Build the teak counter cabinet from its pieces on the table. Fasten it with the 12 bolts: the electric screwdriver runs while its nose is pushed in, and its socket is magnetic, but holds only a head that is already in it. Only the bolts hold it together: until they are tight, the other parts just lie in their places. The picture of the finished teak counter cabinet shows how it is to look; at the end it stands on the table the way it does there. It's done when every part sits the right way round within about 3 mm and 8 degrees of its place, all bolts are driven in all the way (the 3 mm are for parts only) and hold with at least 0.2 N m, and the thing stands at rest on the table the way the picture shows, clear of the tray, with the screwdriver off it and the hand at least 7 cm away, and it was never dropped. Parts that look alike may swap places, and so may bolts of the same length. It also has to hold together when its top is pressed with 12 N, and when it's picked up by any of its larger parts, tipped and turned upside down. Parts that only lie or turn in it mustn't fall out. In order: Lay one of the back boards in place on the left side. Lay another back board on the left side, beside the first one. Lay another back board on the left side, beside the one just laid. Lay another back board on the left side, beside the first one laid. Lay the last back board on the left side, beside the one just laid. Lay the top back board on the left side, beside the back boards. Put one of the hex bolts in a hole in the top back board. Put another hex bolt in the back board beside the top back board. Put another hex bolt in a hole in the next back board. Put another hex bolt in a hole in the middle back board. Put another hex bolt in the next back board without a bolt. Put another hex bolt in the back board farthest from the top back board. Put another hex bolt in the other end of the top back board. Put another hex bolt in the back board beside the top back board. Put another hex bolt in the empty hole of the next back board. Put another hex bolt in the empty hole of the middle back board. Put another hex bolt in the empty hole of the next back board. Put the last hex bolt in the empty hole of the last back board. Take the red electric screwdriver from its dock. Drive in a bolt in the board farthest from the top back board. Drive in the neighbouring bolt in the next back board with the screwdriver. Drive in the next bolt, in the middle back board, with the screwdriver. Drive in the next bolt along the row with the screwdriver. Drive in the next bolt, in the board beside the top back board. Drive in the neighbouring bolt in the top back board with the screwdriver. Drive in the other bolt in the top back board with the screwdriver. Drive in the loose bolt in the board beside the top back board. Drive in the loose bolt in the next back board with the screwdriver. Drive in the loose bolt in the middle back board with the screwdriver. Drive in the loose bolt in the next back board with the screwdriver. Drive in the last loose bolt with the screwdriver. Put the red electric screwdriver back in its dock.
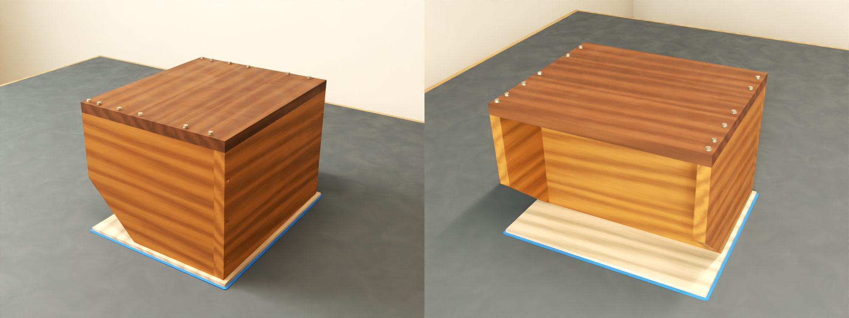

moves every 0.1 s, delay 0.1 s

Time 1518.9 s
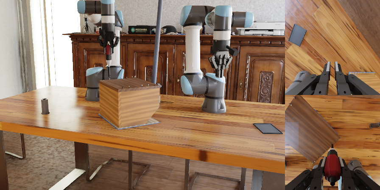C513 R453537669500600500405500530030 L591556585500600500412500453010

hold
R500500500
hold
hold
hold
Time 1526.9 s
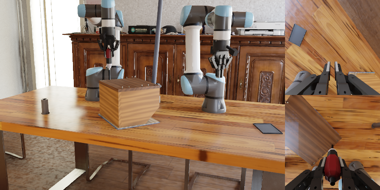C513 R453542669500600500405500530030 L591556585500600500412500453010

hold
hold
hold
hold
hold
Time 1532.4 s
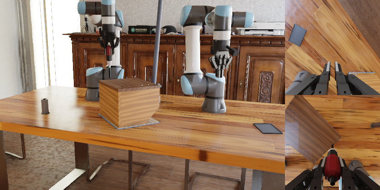C513 R454537669500600500405500530030 L591556585500600500412500453010

R526494512
R531497515
R529499516
R522502512
R512506507
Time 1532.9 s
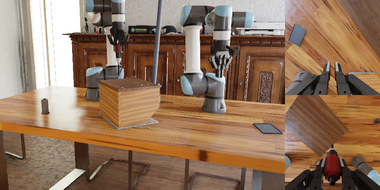C513 R468535676499600500405500530030 L591556585500600500412500453010

R505506502
R501502500
R500500500
R499500500
hold
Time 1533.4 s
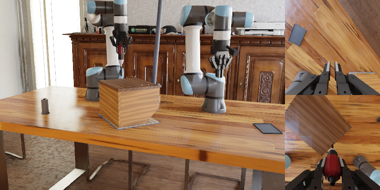C513 R470537677500600500405500530030 L591556585500600500412500453010

R500500500
hold
hold
hold
hold
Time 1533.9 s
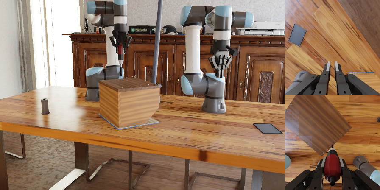C513 R470537677500600500405500530030 L591556585500600500412500453010

hold
hold
hold
hold
hold
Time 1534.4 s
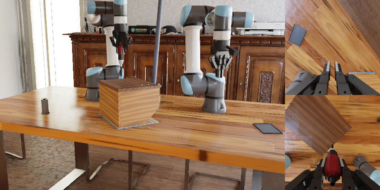C513 R470537677500600500405500530030 L591556585500600500412500453010

hold
hold
R500502500
R500504500
R500505500
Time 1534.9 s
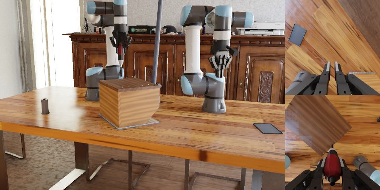C513 R470538677500600500405500530030 L591556585500600500412500453010

R500505500
R500506500
R500506500
hold
hold
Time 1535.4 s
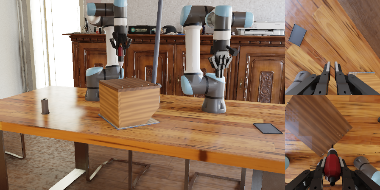C513 R470540677500600500405500530030 L591556585500600500412500453010

R500503500
R500504500
hold
hold
R500504500
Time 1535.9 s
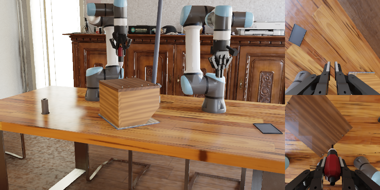C513 R470540677500600500405500530030 L591556585500600500412500453010

hold
hold
hold
R500504501
hold
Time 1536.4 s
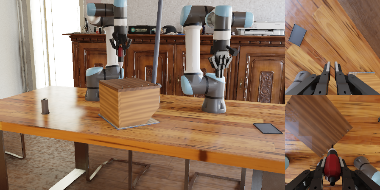C513 R470540677500600500405500530030 L591556585500600500412500453010

R500504500
hold
hold
hold
hold
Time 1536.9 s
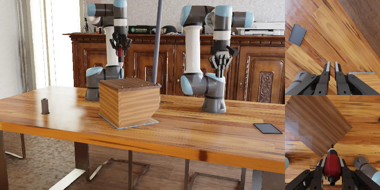C513 R470541677500600500405500530030 L591556585500600500412500453010

hold
hold
hold
R500504500
hold
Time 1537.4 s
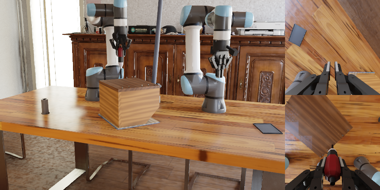C513 R470541677500600500405500530030 L591556585500600500412500453010

hold
R500504501
hold
R500504500
hold
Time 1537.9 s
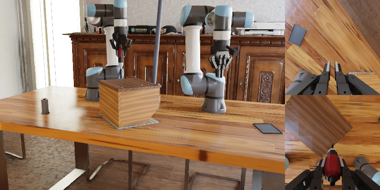C513 R470541677500600500405500530030 L591556585500600500412500453010

R500504500
hold
hold
R500504500
hold
